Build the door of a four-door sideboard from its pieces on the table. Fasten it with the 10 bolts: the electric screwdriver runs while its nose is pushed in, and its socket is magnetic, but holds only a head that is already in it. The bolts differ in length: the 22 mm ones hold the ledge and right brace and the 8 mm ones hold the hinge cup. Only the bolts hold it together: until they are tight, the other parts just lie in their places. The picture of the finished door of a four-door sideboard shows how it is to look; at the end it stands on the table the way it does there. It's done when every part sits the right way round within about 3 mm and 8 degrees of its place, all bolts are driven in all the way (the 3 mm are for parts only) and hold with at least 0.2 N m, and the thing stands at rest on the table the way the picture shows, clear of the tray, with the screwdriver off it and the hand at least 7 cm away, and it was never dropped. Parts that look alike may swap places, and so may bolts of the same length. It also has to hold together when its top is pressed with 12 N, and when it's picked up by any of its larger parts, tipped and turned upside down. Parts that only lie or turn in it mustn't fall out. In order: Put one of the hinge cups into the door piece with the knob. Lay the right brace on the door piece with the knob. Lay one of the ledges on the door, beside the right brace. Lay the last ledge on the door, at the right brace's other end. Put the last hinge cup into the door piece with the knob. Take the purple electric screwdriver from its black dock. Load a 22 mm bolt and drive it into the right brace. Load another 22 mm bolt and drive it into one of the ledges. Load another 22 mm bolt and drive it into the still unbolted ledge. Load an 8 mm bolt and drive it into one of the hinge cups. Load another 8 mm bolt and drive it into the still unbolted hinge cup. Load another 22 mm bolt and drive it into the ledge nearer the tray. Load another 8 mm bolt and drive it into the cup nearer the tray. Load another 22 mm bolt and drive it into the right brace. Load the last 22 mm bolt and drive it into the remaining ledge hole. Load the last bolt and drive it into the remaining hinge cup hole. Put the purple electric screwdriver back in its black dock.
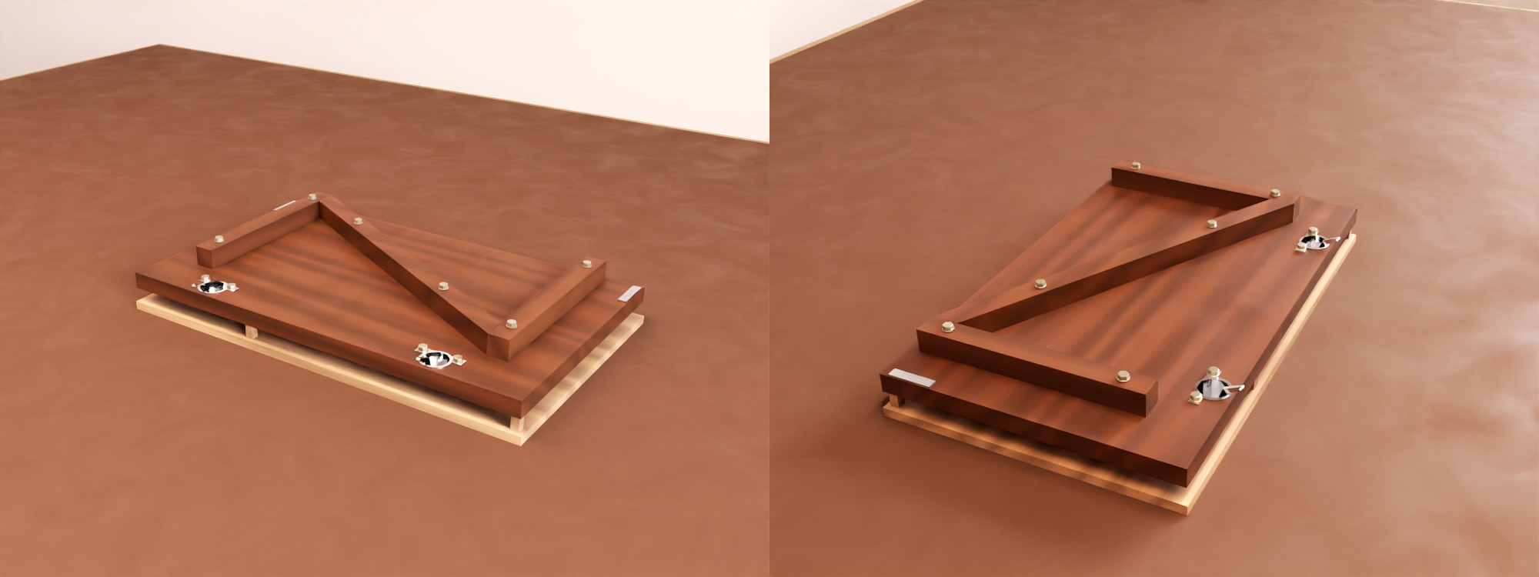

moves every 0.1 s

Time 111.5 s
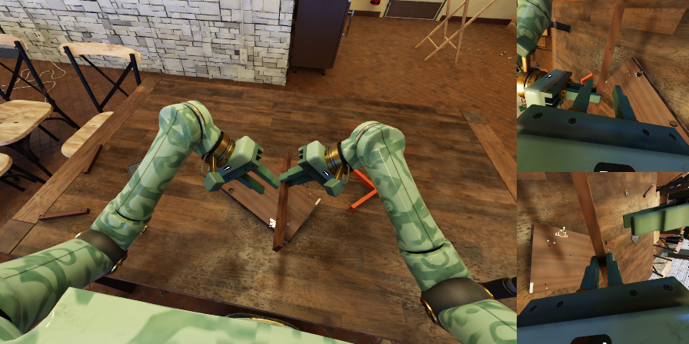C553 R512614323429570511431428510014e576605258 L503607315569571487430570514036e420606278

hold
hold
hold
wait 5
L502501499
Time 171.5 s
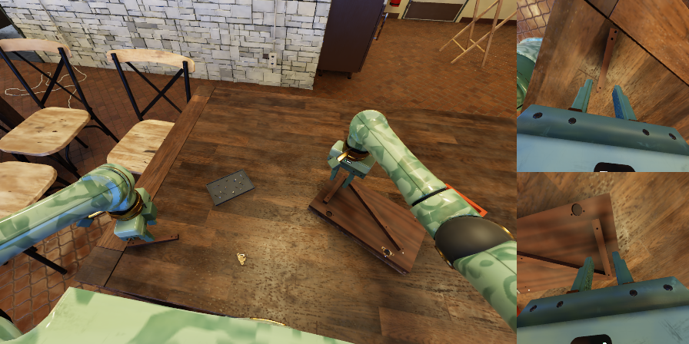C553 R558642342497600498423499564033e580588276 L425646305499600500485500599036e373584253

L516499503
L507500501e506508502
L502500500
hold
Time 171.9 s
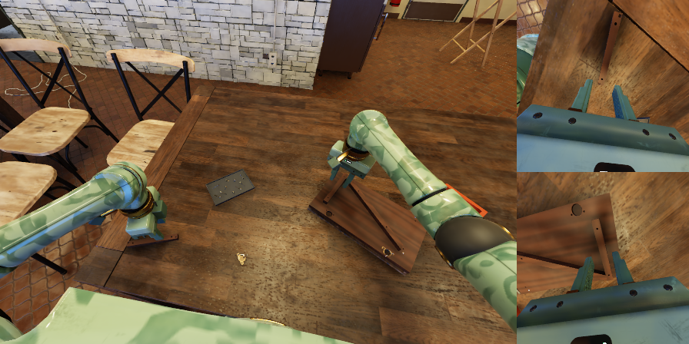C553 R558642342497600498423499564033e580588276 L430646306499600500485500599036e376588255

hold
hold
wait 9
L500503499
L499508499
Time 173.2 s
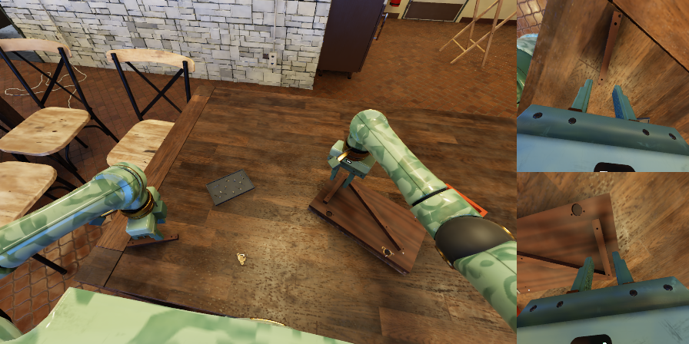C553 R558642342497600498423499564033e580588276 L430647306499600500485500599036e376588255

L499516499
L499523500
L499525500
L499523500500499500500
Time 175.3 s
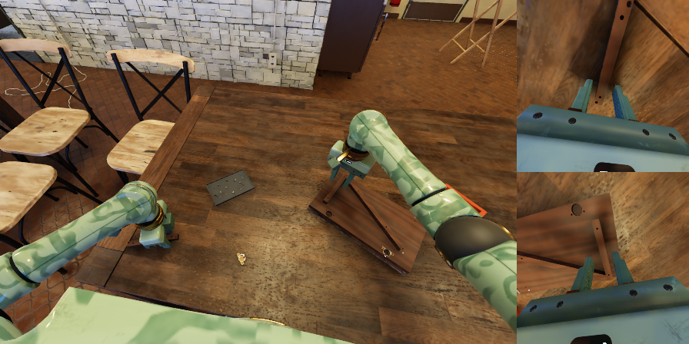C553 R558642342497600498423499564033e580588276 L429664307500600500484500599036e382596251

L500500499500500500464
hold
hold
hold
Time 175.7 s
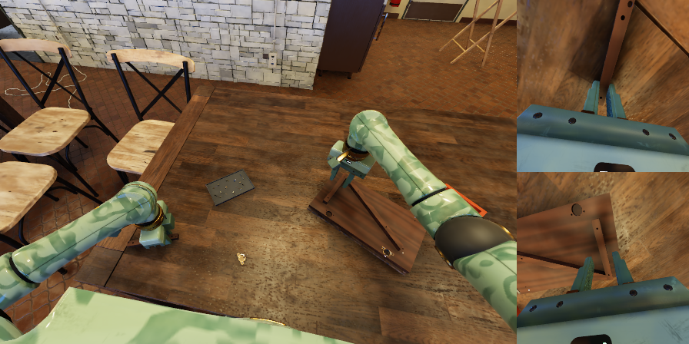C553 R558642342497600498423499564033e580588276 L429664306500600500484500599014e382596251

L500499500
hold
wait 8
R498498498500501502505 L500498500
R494496495501502506500 L500495500
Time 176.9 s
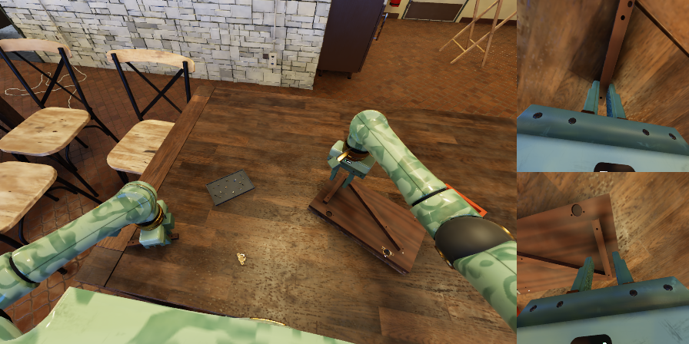C553 R558642342496600498423498564038e580589275 L429663306500600500484500599014e382595251

R487492490502505513500 L502489500500499499500
R480487484502507521500 L504482500500497498500
R475483480502509528500 L509478501498492495500
R471480478502510532500 L517476502497486491500
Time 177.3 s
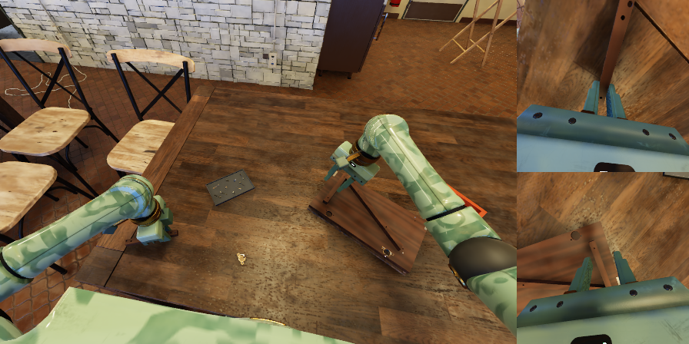C553 R550637336468595503434475571038e586594267 L431657307503600499478502597014e380593252

R470479477501510533503 L524476503495481487500
R470478476500509533500 L527476503493477484500
R471477476499508534494 L530476503491475483500e503502504
R472476477498507535500e493522466 L531476504489475483500
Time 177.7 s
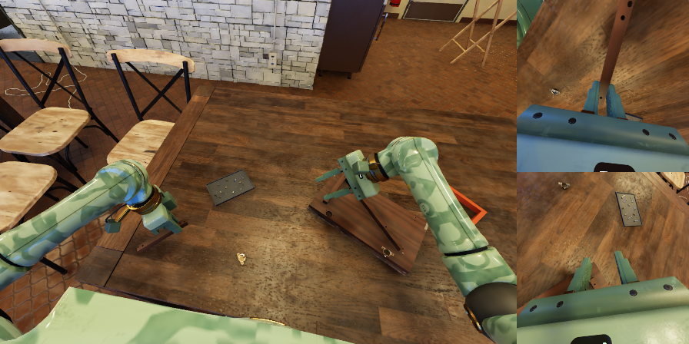C553 R537628326428569511463449578035e590602252 L442646309526597494449518584014e380593255

R472475477497507535500 L533478505488475484500
R473474476497506534500 L534480506486475484500
R475474476496504533500e480519468 L536482506484476483500
R478475477496503532500 L537483506482477483500
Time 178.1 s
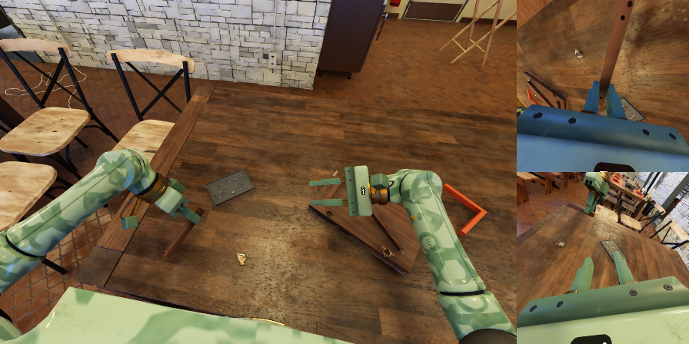C553 R526616316405528516497444583035e584611238 L457637311551585489431548554014e383595258

R482480481497502527500 L538484506481478484500e517513505
R488486487498501519500 L539484505479479484500
R493491493499501512500 L539484505478480484500
L539485505476481485500
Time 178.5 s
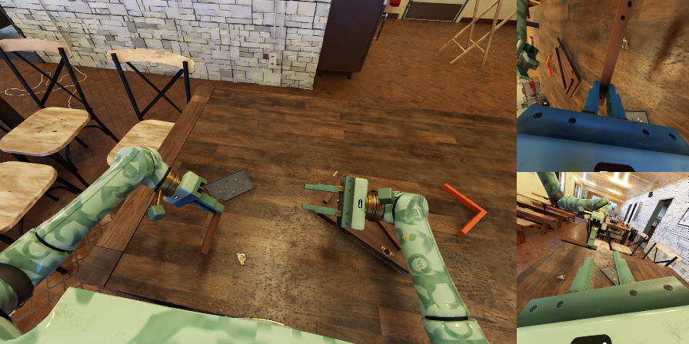C553 R521610310402499518516448584035e577615230 L474631313573566485435575512014e391600261

R499499499 L539486506475483485500e524514505
L539485507474485485500
L538486507473487485500
L536489506473489486500
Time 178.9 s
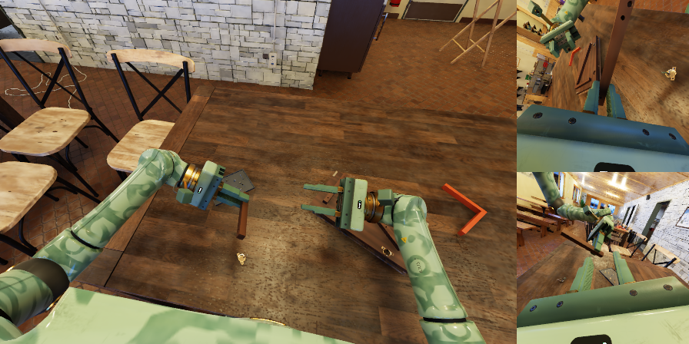C553 R520610310402498518516449584035e577615230 L491625316589542482455583467014e401606264

L535494506473491487500e529513502
L534498506472492487500
L533500506473494487500
L530502505475496488500
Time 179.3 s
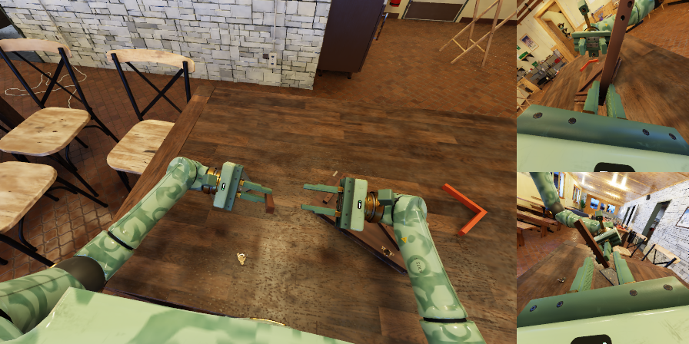C553 R520610310402498518516449584035e577615230 L506623318597515481476568430014e414611266

L525502504480497491500
L517500503486498494500
L509500501492499497500
hold
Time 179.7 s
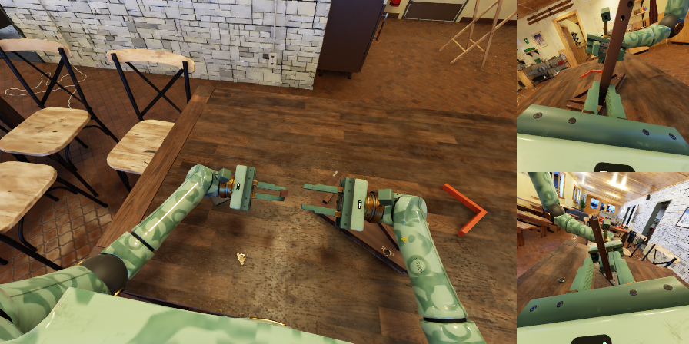C553 R520610310402498518516449584035e577615230 L514623319598500482484552416014e422612267

hold
hold
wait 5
R499500500
R496500500
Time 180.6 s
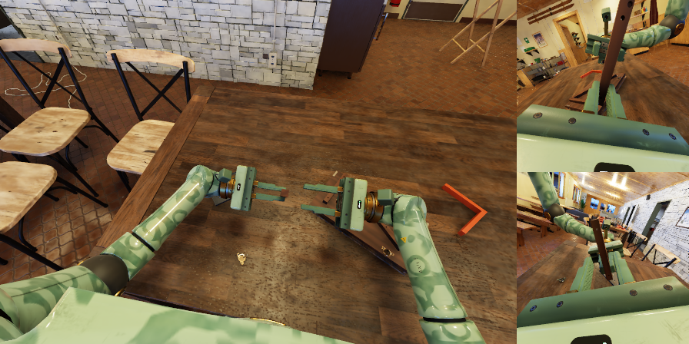C553 R520610310402498518516449584035e577615230 L514623319598501482484552416014e422612267

R491500501
R485500503
R480501504
R480500503e484503504
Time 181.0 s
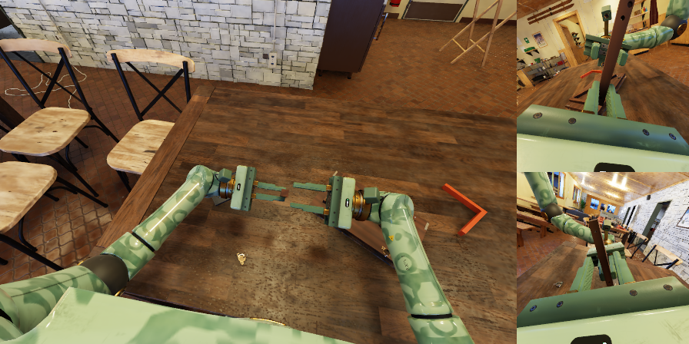C553 R513610311402498518516449584035e573616231 L514623319598501482484552416014e422612267

R484500502
R489500501
R493500501
R496500501
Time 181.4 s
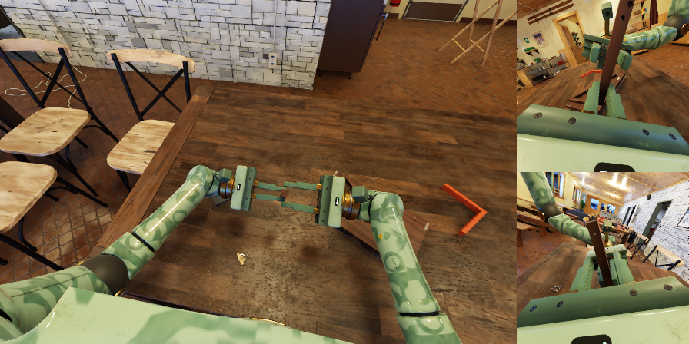C553 R509610312402498518516449584035e569616232 L514623319598501482484552416014e422612267

R499500500
hold
R501500499500500500464
R500499500
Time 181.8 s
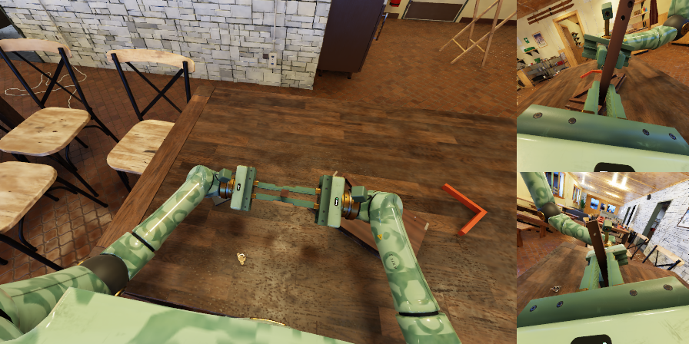C553 R509610312402498518516449584014e569616232 L514623319598501482484552416014e422612267

hold
hold
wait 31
L500500499500500500527
R500500499
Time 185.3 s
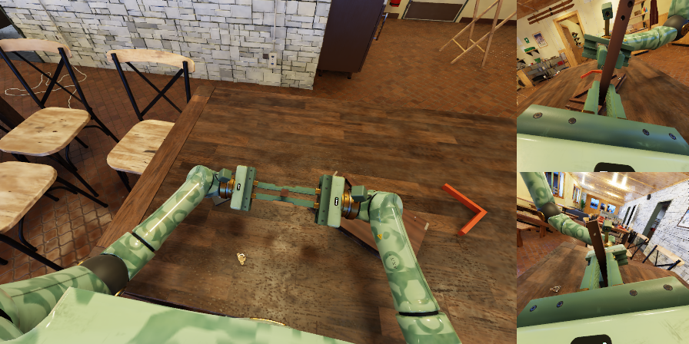C553 R509610312402498518516449584013e569616232 L514623319598500482484552416014e422612267

hold
R501500500 L500499500
hold
R504500499 L496499501
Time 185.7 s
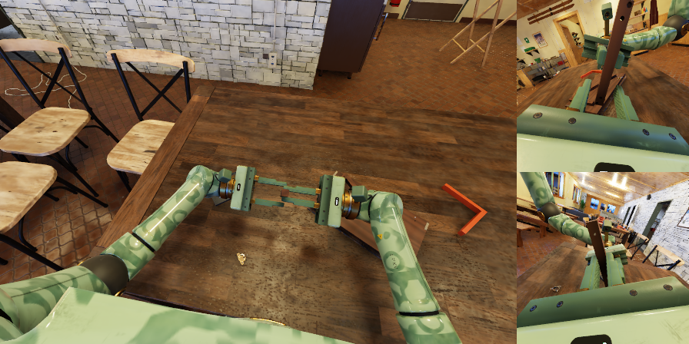C553 R509610312402498518516449584013e569616232 L514623319598500482484552416041e422612267

R509501498500500499500 L491500501
R517503498499500494500 L484501502501500500500
R524506497498500488500 L480501502503500501471
R531510496497500481500e532490500 L480503500508501504500
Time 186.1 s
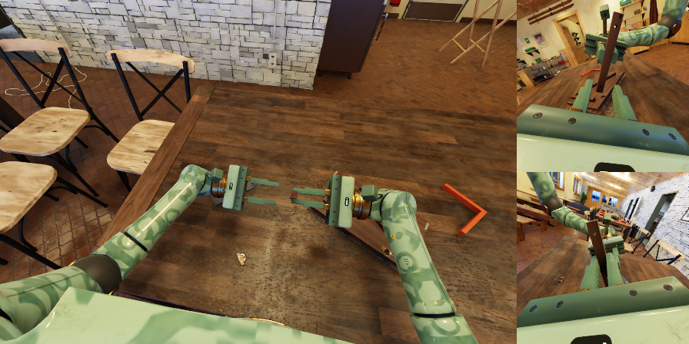C553 R516612311402508518512449585013e576615231 L508623320598501482484553417020e418611266

R535514495495500475500 L483505495514502508500
R537515495494500470500 L488508490521503512500
R539515495494499468500e541479509 L493510487526504514500e487499492
R541515495495499468500 L495511486528506515500
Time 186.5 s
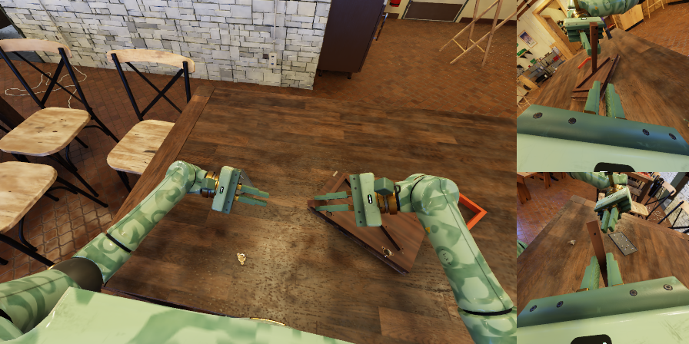C553 R532618309414548516491455589013e593607233 L502627316596523482471571436012e411610264

R541515495495500468500 L494511486528509516500
R541515495494500468500 L493512485528511517500
R542515495494500468500e523476515 L493512485527512517500e492497500
R542514495494500468500 L492511486526514517500
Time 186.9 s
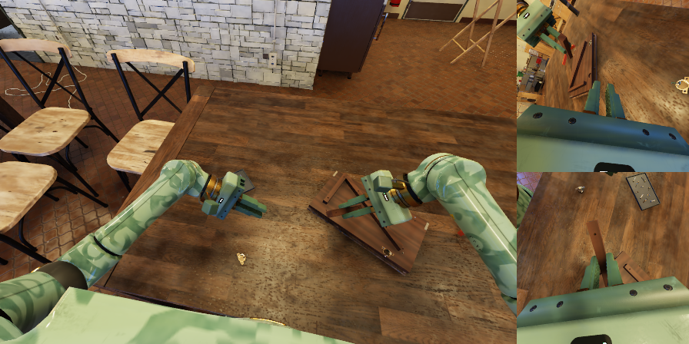C553 R550625307446584510473471592013e606596239 L499633311583553484445580476012e406609263

R541513494494500469500 L492510486524516517500
R540511495494500470500e510482515 L491510486523518518500
R537509496495500473500 L492510486522520518500
R527506497496500480500 L491510487520521518500
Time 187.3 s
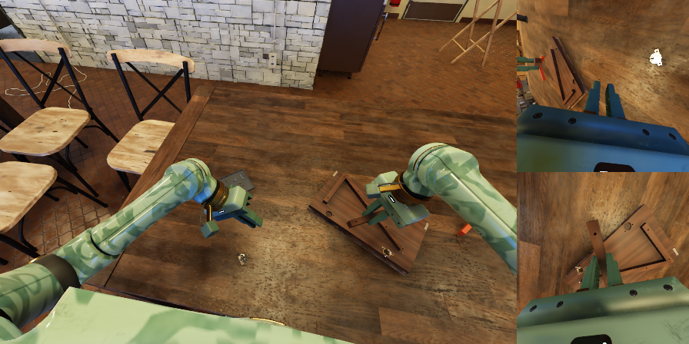C553 R567631305487599503465493593013e611589245 L495637306562577488425563520012e404606266

R517503498498500488500 L491510487518522518500e505496514
R508501499499499494500 L491510487516523519500
L491509486514524519500
L490508487512525520500
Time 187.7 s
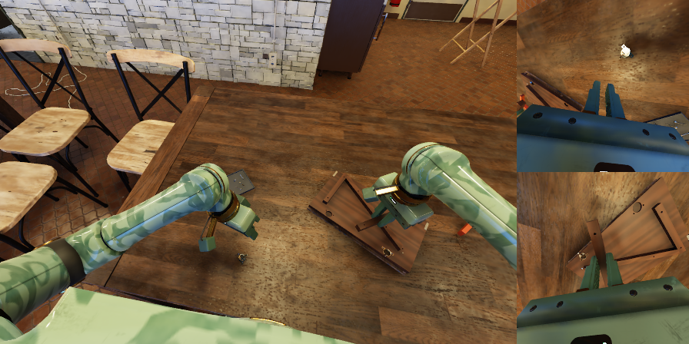C553 R571632305499600501464499593013e611587247 L491642300535593493426532558012e407604273

L491507487511525520500
L492506487508524519500
L493506488506522517500e517497514
L494504492504516512500
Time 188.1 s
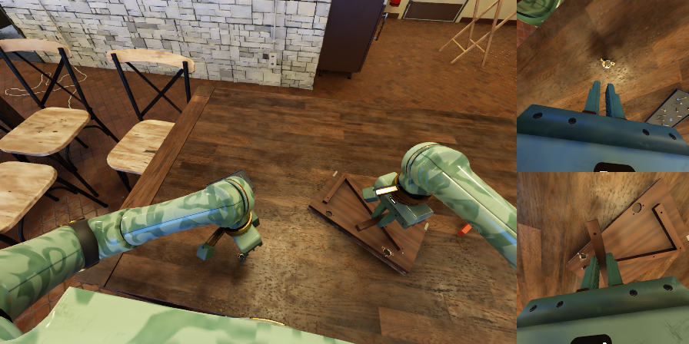C553 R571632305499600501464499593013e611587247 L488645295506600499447504584012e413602281

L496502494502509508500
L498501497500504504500
hold
hold
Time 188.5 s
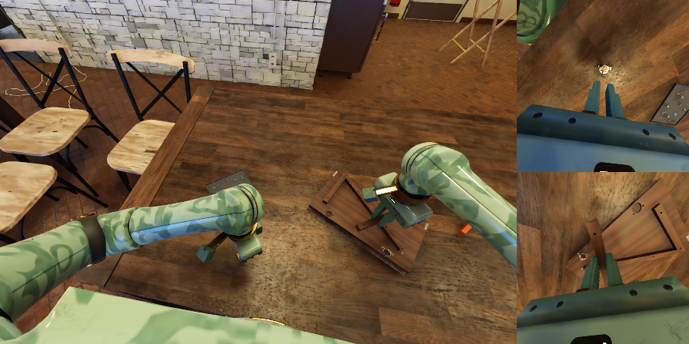C553 R571632305499600501464499593013e611587247 L487645294499600500454499589012e415602283

hold
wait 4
L500502500
L500507500
L500514499
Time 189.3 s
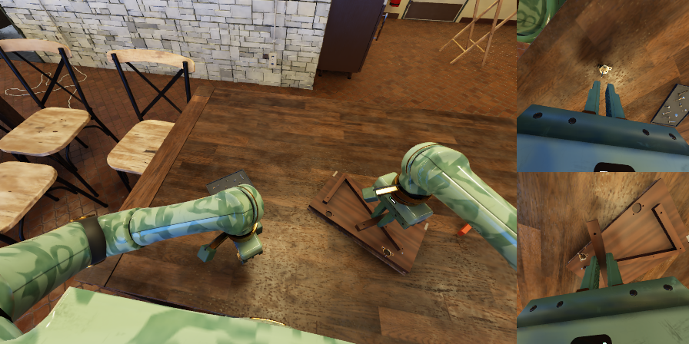C553 R571632305499600501464499593013e611587247 L487647294499600500454500589012e415602282

L500521499
L500524500
L500524500
L500521500
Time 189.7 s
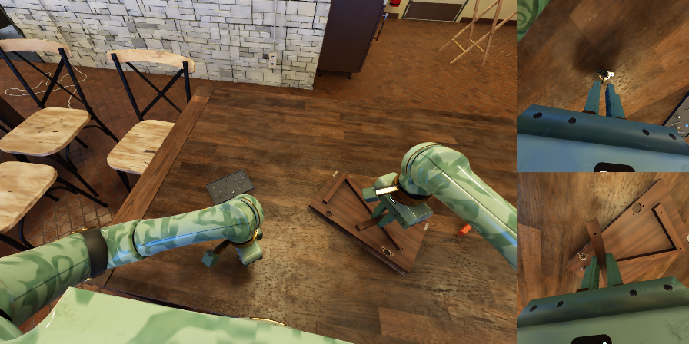C553 R571632305499600501464499593013e611587247 L487657294499600500454500589012e416605277

L500516499
L499511499
L499507499
L500504500
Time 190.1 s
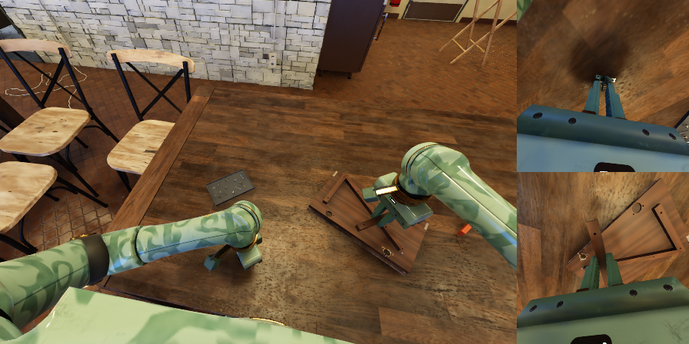C553 R571632305499600501464499593013e611587247 L487662294499600500454500589012e416607275

hold
hold
hold
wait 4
L499500500501500500497
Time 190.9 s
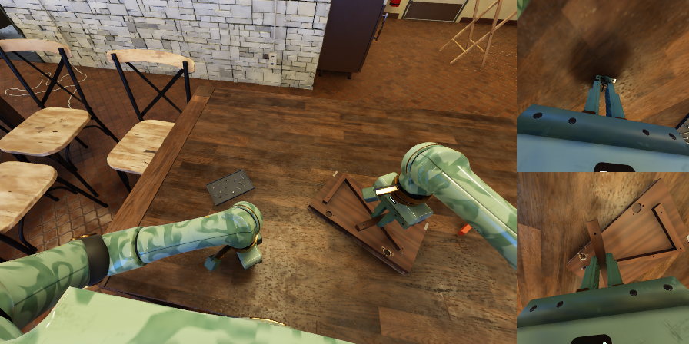C553 R571632305499600501464499593013e611587247 L487663294499600500454500589010e416607275

hold
L500500499500500500497
hold
hold
hold
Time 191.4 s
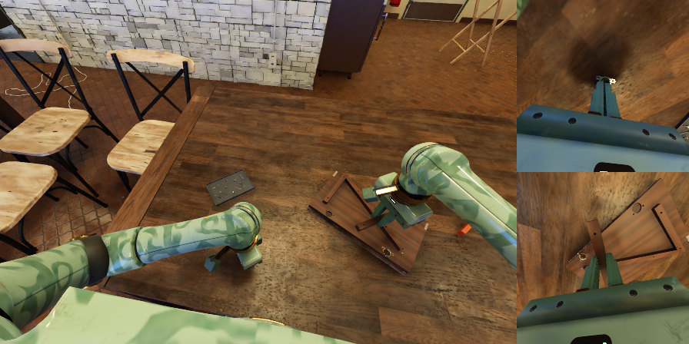C553 R571632305499600501464499593013e611587247 L487663294499600500454499589001e416607275

L500500500500500500497
hold
hold
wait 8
R500500500500499500500 L500498500
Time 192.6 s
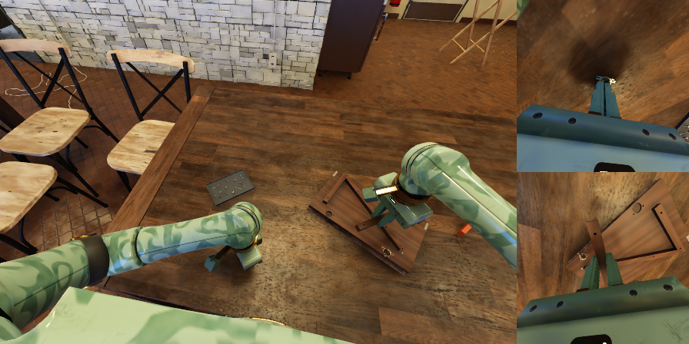C553 R571632305499600501463499593013e611587247 L487663294499600500454499589001e416607275

R499503500500496500500 L500495500
R497507501500491500500 L500491500500501500500
R494511503500483500500 L501485501500504500500e501499504
R492514505500478500500 L503482503499508500500
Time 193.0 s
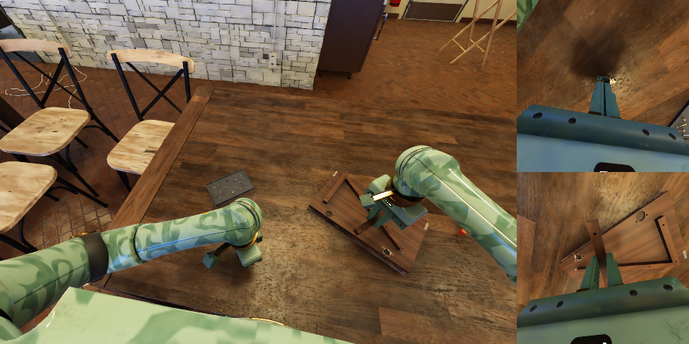C553 R570636306499600500447499585013e609589247 L487658294499600500458499591001e416606276

R491516505500476500500e486514501 L505485506498516501500
R493515504500477500500 L507490510498523501500
R495511503500483500500 L509494513498529501500
R497506502501490500500 L509495515497532501500
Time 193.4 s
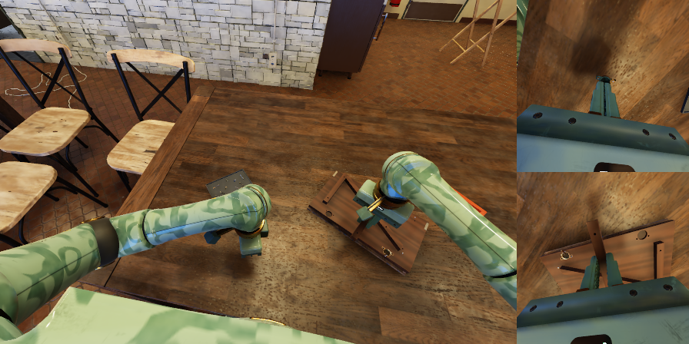C553 R568641308498600500425499566013e604594248 L491654299497600498493502600001e419603282

R498502501 L509496515497533501500
R499500500500499500500 L510496514497533501500e515495511
L509496514496532500500
R500500500 L509496514496532500500
